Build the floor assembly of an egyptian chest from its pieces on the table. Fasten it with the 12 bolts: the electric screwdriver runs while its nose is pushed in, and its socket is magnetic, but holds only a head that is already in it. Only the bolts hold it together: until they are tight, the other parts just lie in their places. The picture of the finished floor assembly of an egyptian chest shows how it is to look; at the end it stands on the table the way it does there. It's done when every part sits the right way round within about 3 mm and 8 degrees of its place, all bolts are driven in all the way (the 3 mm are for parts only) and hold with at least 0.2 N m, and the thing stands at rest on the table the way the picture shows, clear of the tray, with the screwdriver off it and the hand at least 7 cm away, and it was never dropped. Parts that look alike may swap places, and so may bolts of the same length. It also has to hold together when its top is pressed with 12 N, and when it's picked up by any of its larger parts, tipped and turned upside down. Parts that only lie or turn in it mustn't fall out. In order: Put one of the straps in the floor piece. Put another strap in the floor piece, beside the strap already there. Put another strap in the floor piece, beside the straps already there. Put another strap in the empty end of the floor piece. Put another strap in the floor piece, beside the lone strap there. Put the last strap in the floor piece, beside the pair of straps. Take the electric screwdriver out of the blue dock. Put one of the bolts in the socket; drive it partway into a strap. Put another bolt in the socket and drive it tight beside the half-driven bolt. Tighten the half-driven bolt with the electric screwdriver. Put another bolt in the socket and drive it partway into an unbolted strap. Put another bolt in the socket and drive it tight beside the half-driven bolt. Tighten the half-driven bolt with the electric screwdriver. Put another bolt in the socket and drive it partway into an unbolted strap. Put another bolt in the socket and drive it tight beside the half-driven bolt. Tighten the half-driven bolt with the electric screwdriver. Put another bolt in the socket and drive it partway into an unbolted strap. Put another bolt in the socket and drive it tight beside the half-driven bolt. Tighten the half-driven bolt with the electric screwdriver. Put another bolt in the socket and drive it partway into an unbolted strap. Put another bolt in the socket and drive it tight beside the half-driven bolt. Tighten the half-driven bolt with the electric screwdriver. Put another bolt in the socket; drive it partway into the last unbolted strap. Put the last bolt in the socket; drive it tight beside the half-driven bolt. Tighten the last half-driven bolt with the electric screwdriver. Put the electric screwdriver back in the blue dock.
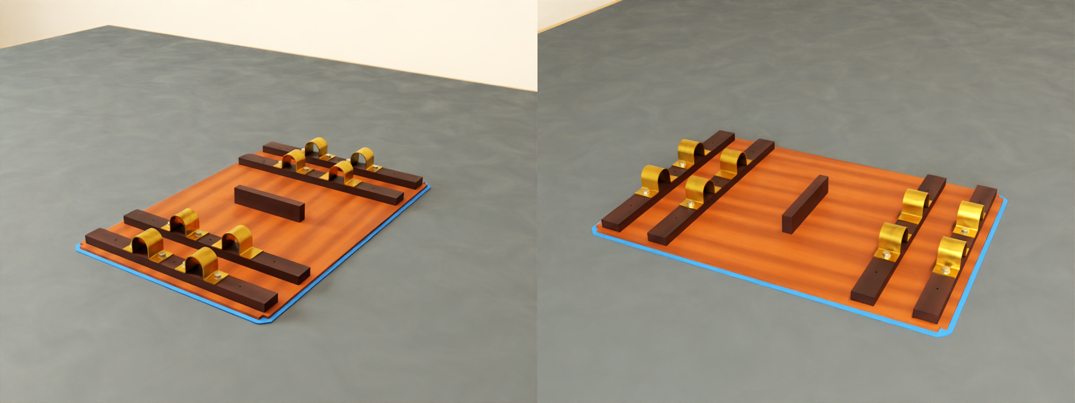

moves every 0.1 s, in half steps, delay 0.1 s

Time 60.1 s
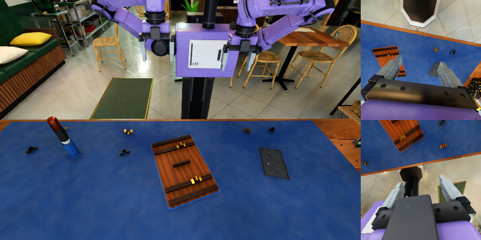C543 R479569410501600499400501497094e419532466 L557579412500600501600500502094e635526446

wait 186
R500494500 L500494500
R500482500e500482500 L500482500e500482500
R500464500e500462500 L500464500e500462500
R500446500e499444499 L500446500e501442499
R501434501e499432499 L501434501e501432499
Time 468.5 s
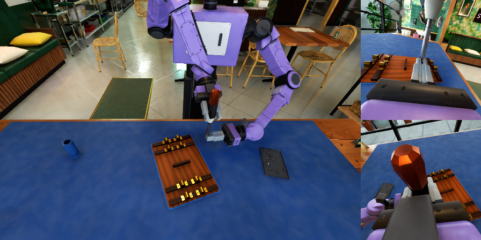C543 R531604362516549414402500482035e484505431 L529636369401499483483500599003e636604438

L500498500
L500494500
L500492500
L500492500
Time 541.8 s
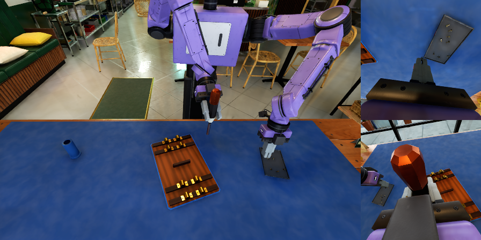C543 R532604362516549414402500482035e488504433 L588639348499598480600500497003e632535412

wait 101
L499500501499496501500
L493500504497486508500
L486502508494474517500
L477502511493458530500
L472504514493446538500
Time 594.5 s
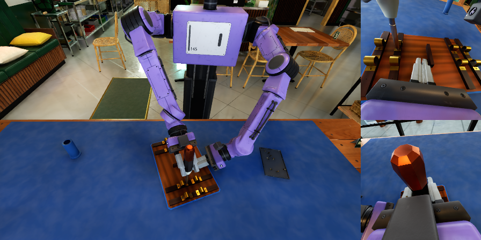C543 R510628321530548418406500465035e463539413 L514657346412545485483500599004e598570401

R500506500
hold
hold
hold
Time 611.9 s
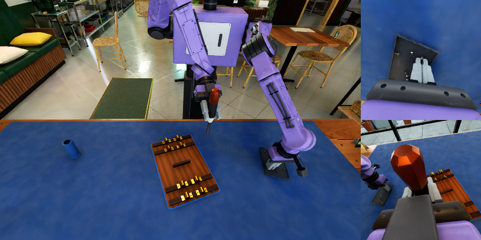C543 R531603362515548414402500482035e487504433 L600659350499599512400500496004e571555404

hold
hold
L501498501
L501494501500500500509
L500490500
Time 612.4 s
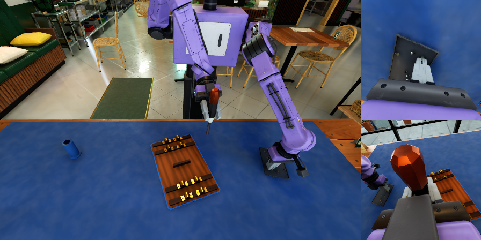C543 R531603362515548414402500482035e487504433 L600659350499599512400500496002e571554404

L500482500
L500480500500500500509
hold
L499492501500500500509
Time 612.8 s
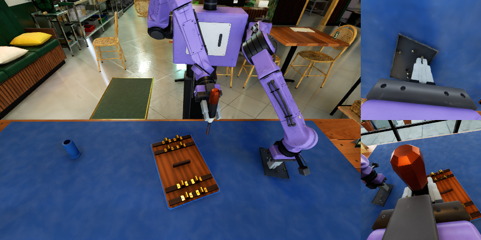C543 R531603362515548414402500482035e487504433 L600656350499599512400500496003e570553404

hold
hold
L500500500
hold
L501500501
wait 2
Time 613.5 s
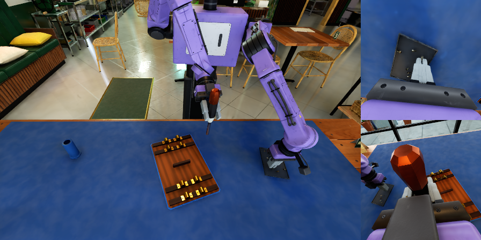C543 R531603362515548414402500482035e487504433 L600656350499599512400500496003e570552404

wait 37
Re475508486
Re438524466
Re406544447
Re392562444 Le494506503
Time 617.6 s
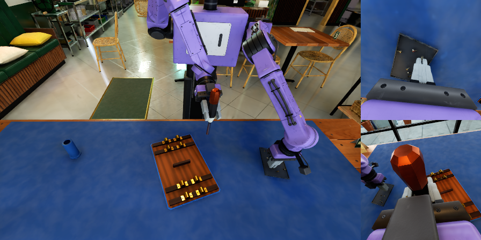C543 R531603362515548414402499482035e479507429 L600656350499599512400500496003e570552404

Re390576445
Re396586454
Re403594461
R501498501e410602468
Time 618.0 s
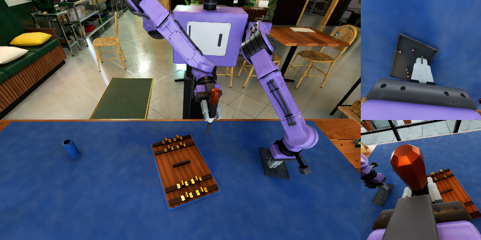C543 R531603362515549414402499482035e461521420 L600656350499599512400500496003e569553404

Re418610477
Re429610482
R497498500e452582491
hold
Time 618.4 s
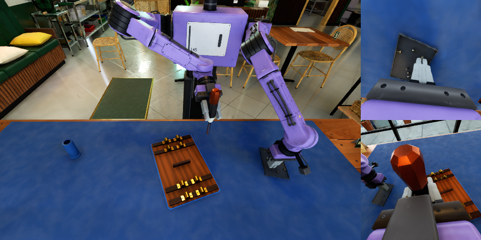C543 R531603362515549414402500483035e449538416 L600656350499599512400500496003e569553404

hold
hold
hold
hold
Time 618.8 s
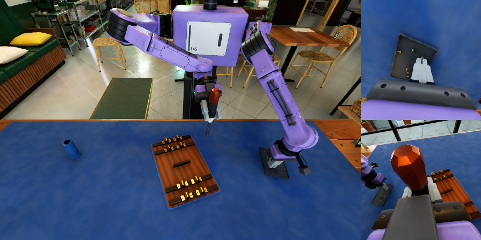C543 R531603362515548414402499482035e448540416 L600656350499599512400500496003e569553404

hold
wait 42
L500498500
L500484500
L500468503500502500500e500470503
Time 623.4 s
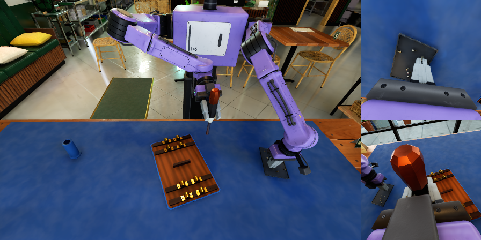C543 R531603362515548414402500482035e448540416 L600655350499599512400500496003e569553404

L496456510500512500500e493450507
L487452521499528499500e487438513
L477458534501548499500e481430518
L468470548501564499500e484428524
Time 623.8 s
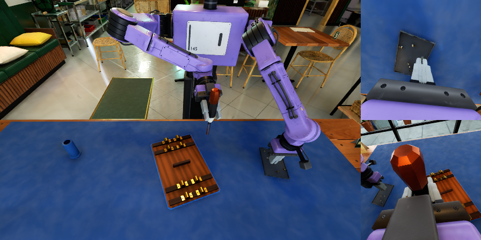C543 R531603362515548414402500482035e448540416 L598648353501599511400500509003e567543406

L466476553501574499500e488424525
L464480558503578500500e498424527
L464480555503578500500e510426524
L464480552504576501500e522428520
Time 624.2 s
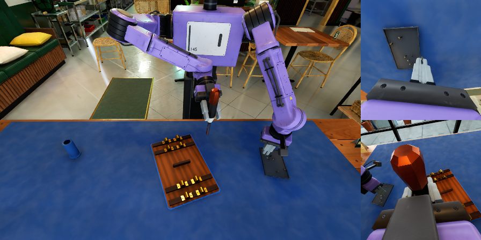C543 R531603362515548414402500482035e448540416 L593644362507599510414500551003e566530410

L460484545503570509500e539432514
L456486541500562517500e559436509
L449492534494552531500
L446496528490544541500
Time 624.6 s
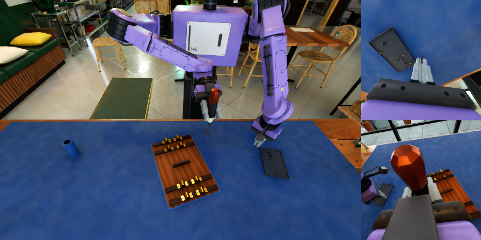C543 R531603362515548414402500482035e448540416 L586642368502600508440495580003e575519413

L442500521485534554500
L440502514484524564500
L439502507481518572500
L439502504480514576500
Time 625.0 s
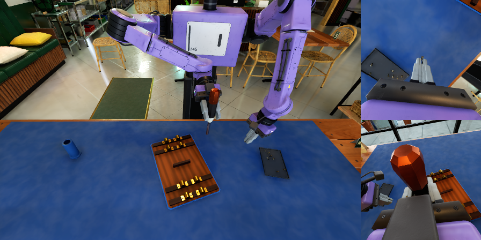C543 R531603362515548414402500482035e448540416 L575643371469595501459486590003e599516411

L438500502475512578500
L439498504475510578500
L442496504472508578500
L446494502472506578500
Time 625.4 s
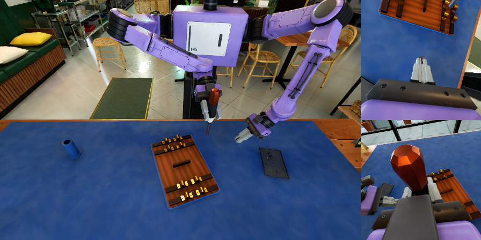C543 R531603362515548414402500482035e448540416 L563643371431572493474484595003e632534413

L450494501472504578500
L456492501471504576500
L458494502471502573500
L455494502471500568500
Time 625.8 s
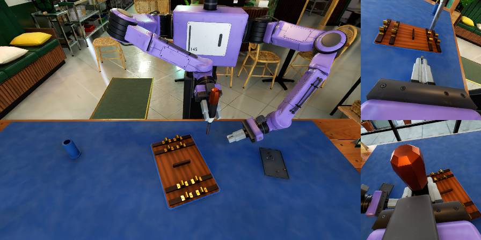C543 R531603362515548414402500482035e448540416 L553641371407534487483492598003e646560420

L450496501475498558500
L443496500483496548500
L436496498488496534500
L431496495493498521500
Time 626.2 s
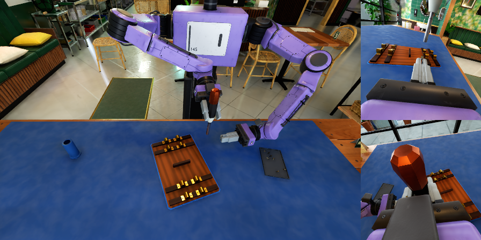C543 R531603362515548414402500482035e448540416 L543640370401503484484500599003e641576419

L429496494
L434498492
L445500492
L459500495
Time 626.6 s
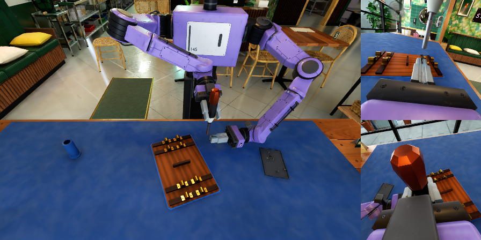C543 R531603362515548414402500482035e448540416 L532639369401499483483501599003e635580416

L476498498
hold
hold
hold
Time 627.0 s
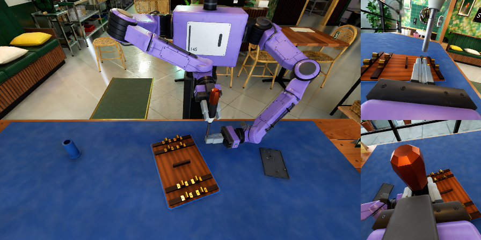C543 R531603362515548414402500482035e448540416 L529639368401499483483500599003e633581415

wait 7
L499498499
L499496496
L499494496
L500490497
L500488500
